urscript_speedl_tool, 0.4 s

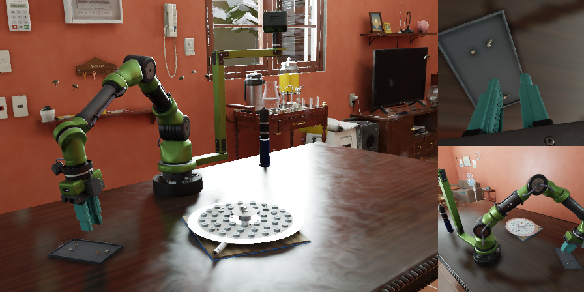R -323 401 1022, 11 99 9, 46 -13 88, 24. Camera 1228, -1 21 98, 100 3 0

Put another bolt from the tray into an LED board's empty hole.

speedl(in_tool([0.107, -0.092, 0.053, 0.26, -0.16, -0.32]), a=5)
rq_move(189)
